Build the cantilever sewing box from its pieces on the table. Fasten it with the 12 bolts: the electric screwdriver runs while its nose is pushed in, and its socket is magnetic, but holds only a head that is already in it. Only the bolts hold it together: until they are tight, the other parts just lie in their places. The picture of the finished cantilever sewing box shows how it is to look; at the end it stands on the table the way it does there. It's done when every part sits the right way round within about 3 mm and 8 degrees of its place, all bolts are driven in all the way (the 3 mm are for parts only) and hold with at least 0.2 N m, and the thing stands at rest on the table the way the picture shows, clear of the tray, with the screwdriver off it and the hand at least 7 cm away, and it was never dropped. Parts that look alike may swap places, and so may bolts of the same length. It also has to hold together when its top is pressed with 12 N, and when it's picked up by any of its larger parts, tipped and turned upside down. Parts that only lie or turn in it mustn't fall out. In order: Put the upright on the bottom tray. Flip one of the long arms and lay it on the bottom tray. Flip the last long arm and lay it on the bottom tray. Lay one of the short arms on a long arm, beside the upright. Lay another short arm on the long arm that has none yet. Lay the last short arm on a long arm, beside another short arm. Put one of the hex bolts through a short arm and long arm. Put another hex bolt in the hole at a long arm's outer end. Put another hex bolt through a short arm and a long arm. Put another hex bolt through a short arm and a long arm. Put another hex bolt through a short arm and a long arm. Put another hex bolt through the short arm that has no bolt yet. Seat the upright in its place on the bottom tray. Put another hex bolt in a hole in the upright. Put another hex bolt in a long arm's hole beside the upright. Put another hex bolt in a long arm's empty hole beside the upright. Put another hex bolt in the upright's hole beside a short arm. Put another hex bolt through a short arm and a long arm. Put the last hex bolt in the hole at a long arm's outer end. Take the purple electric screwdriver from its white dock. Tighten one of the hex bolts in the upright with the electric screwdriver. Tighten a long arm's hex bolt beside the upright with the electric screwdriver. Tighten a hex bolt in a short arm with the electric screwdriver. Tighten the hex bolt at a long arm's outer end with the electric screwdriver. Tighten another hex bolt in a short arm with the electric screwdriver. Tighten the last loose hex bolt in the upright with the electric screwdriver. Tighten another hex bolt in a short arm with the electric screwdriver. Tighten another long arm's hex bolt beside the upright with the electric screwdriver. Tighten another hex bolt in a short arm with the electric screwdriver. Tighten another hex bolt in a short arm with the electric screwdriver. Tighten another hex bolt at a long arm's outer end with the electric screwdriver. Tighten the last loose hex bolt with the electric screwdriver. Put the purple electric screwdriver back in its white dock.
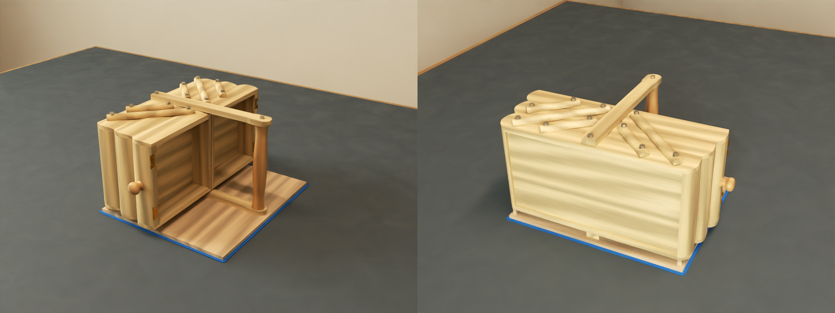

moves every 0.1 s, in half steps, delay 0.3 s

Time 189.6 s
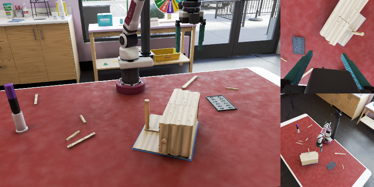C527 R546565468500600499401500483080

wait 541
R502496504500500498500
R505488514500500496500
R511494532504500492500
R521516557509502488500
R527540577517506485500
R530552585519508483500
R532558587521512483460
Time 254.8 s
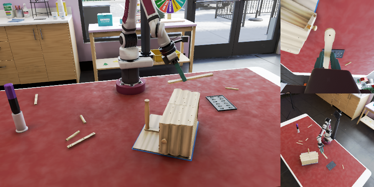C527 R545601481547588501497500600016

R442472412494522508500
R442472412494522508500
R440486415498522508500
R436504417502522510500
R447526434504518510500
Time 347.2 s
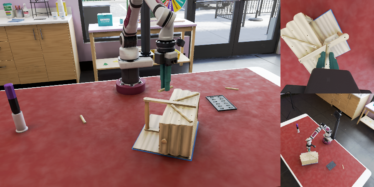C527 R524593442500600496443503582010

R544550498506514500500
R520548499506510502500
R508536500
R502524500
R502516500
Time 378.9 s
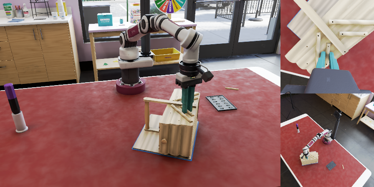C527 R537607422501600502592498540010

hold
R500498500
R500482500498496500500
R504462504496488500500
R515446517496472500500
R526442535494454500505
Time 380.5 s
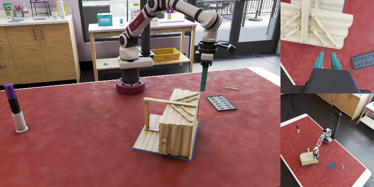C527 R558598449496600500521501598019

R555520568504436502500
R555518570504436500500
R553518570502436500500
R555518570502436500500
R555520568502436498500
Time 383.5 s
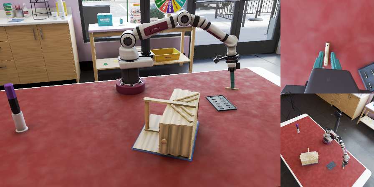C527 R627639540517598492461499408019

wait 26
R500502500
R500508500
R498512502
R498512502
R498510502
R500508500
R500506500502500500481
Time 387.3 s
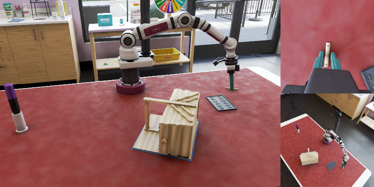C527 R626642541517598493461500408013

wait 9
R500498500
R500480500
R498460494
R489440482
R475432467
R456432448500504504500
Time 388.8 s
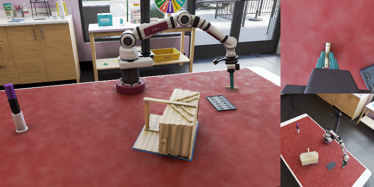C527 R626640541517598493461500408010

R443442434500508508500
R435456425500512510500
R432468421500514510500
R430472419500514510500
R430474419500514510500
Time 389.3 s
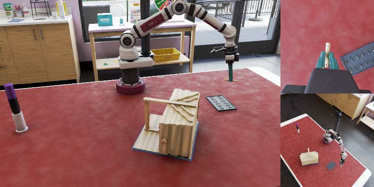C527 R617624529515599493458500409010

R428472415500516510500
R428472413502516508500
R430472413502516506500
R432474417502518506500
R432476417500518506500
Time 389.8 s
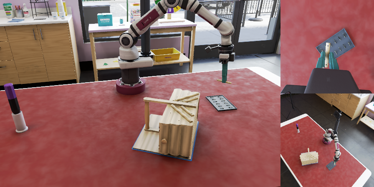C527 R600616507508599493447498415010

R432478417500518504500
R430474417500518502500
R430472419500520500500
R430472417498520500500
R432474415498520500500
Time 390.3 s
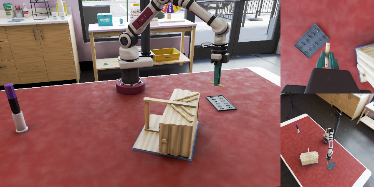C527 R583610486504600495435499424010

R432474415496518500500
R432474417496518498500
R430474417496518498500
R428476415494518498500
R428476415494518496500
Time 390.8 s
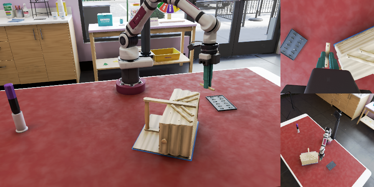C527 R565603464505600493423499436010

R428474415492516496500
R430472415492516496500
R430470413490516496500
R430476415490516496500
R430486417490514496500
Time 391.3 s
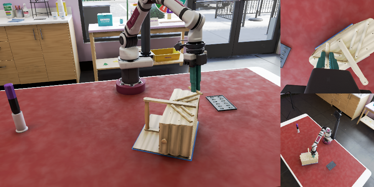C527 R547596443507599488414500448010

R434504419492512498500
R441522425496510500500
R460542446500506502500
R477550469502502502500
R489544486502500502500
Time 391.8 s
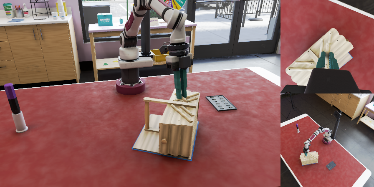C527 R531593421508598482409500459010

R496530494
R500518500
R500512502
R500508500
R500506500
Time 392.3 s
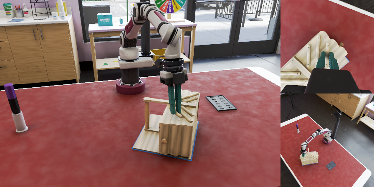C527 R526603415507598483408500461010

R500504500
hold
hold
hold
hold
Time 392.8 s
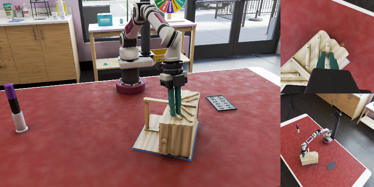C527 R526605416507598483408500461010

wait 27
R498502502
R496502504500500498500
R496504504
R498504502
R500504500
R500504500
R500504500
R500504500
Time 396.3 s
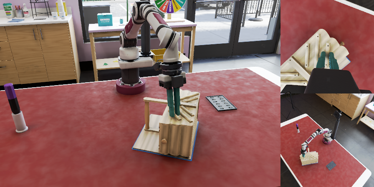C527 R526606416508598483408501461010

hold
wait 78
R500502500500500500514
R500502500500500500504
hold
hold
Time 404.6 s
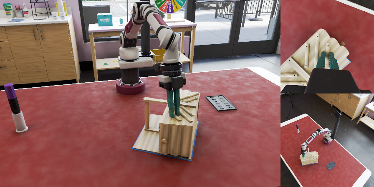C527 R526606416508598483408501461010

R500492498500502500500
R500474498498506498500
R510454506498518496500
R527440523496532494500
R546446540498542492503
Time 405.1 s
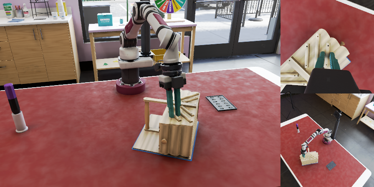C527 R526606416508598483408501461014

R563470559504544492500
R573498573508544492500
R578516579510544494500
R578524579510544494503
R580526579510544494503
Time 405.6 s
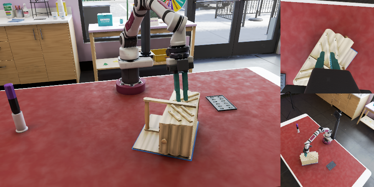C527 R535594424508598479401505488014

R579526577508544494503
R581526577508542494496
R579526577506542494500
R579526577506542494500
R581526577504542494500
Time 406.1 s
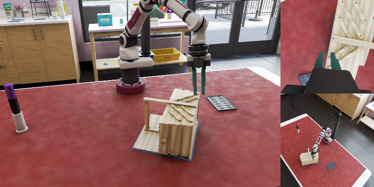C527 R555599444506598483405510528017

R581524577504542492500
R579526575504540490500
R579532577504540490500
R575540573502542492500
R569554565504546492500
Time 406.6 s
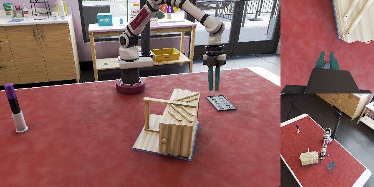C527 R576606463504599484423513562013

R560570555504548492500
R546586542504550494500
R531590529504550496500
R519582517504546498500
R508566508502534498500
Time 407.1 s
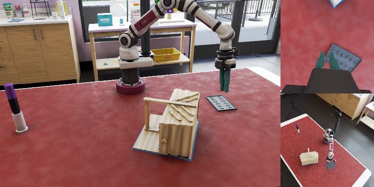C527 R594618480505599485454516587013

R502546502502518498500
R500530498500508498500
R498518498
R498510500
hold
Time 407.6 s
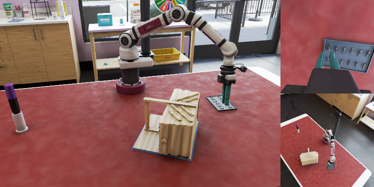C527 R598636484501599486486514598013

R500502500
hold
hold
hold
hold
hold
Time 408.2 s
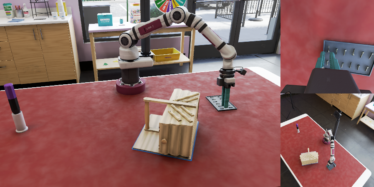C527 R598639484501599486488514598013

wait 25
R498504500
R498508500502500500500
R496510500
R496508500
R498506500500502500500
R500504500500502500487
hold
hold
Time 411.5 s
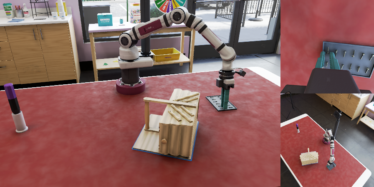C527 R597641484501599487488513598013

hold
hold
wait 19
R500486500502500500500
R500466498504500498500
R493444488512500493500
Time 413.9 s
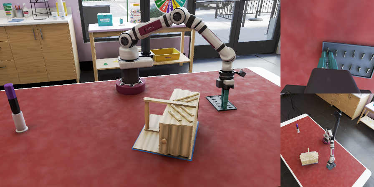C527 R597641484501599487489513598006

R483430479518502489500
R469426467521504485500
R456430454523508483500
R446440444523510479500
R439448439523512477500
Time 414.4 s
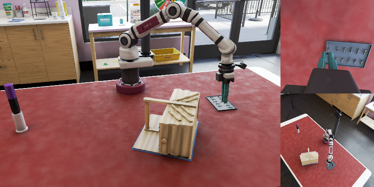C527 R595629481507600496490505599006

R437454433521512475500
R435456429519512473500
R435458427515514469500
R437458427512514465500
R439460429508514464500
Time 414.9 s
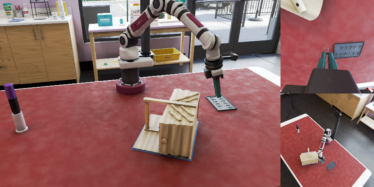C527 R580614465528595514498486599006

R439462429504514462500
R437462427498514460500
R435460427494514458500
R435460427490516456500
R435460427486518457500
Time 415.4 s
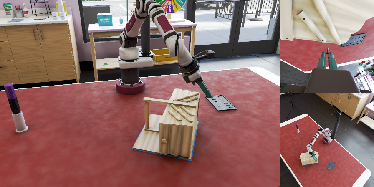C527 R562603446559579516504477597006

R435460429480518457500
R435460429474520459500
R435464427472520459500
R433470427470522461500
R439494433470522465500
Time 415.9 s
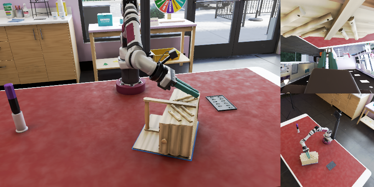C527 R545593427586551498510486599006

R447522440475522471500
R466538459485518477500
R483542481493514482500
R496536494
R502526500
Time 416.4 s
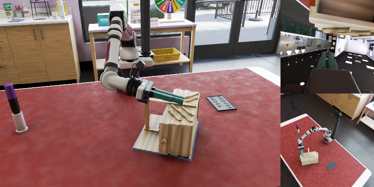C527 R528591410594519473526504596006

R502518500
R502514502
R500510502
R502508502
hold
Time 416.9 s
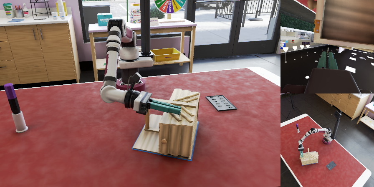C527 R527598408594513469531504595006

hold
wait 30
R498500500500500498500
R496502500
R494504500498498498500
hold
